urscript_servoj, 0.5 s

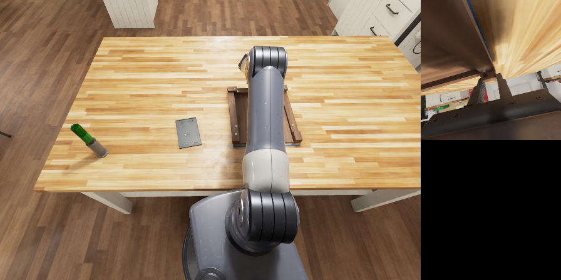R joints 16 77 45 -62 69 -66, 620 -351 811, -16 -81 -57, 98 -19 0, 28. Torso joints 471. Base. Camera 8 138 1481, 50 -11 -86, -22 -98 0
servoj([0.2776, 1.3352, 0.7836, -1.0753, 1.2058, -1.1434])
rq_move(190)
set_torso([0.471])
set_base([0.000, 0.000, 0.0000])

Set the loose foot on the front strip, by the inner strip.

servoj([0.2786, 1.3558, 0.7717, -1.0780, 1.2003, -1.1367])
rq_move(214)
